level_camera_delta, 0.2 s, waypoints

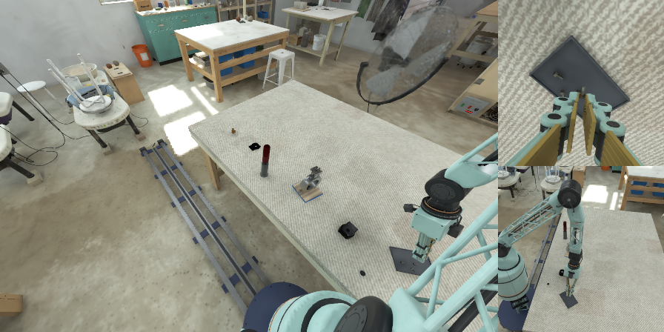R 676 751 171, 21 91 -36, 87 0 50, 8. Base. Head 12 50. Camera 820, 0 77 64, 100 0 0

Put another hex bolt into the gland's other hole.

R500500499500500500498 B469459530
